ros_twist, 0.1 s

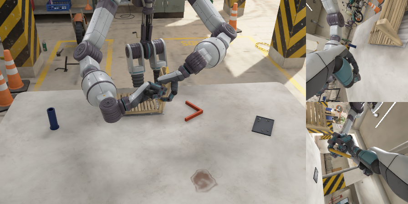R 750 -277 272, 50 83 -24, -55 52 65, 0, tips 86 117 98, 31 58 100, 7 49 87. L 647 -247 188, 31 -43 -85, 73 68 -8, 0, tips 26 -51 132, 28 -65 135, 9 -55 83. Base. Camera 1711 -815 966, -75 37 -54, 44 90 0

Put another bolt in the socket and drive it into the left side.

right_twist: {linear: {x: 0.000, y: 0.000, z: 0.000}, angular: {x: 0.00, y: 0.00, z: 0.00}}
right_gripper: {position: 0.000}
right_thumb: {thumb_x: 0.000, thumb_y: 0.000, thumb_z: 0.000}
right_index: {index_x: 0.000, index_y: 0.000, index_z: 0.000}
right_middle: {middle_x: 0.000, middle_y: 0.000, middle_z: 0.000}
left_twist: {linear: {x: -0.004, y: 0.007, z: -0.007}, angular: {x: 0.00, y: 0.00, z: 0.00}}
left_gripper: {position: 0.000}
left_thumb: {thumb_x: 0.000, thumb_y: 0.000, thumb_z: 0.000}
left_index: {index_x: 0.000, index_y: 0.000, index_z: 0.000}
left_middle: {middle_x: 0.000, middle_y: 0.000, middle_z: 0.000}
cmd_vel: {linear: {x: 0.000, y: 0.000}, angular: {z: 0.00}}
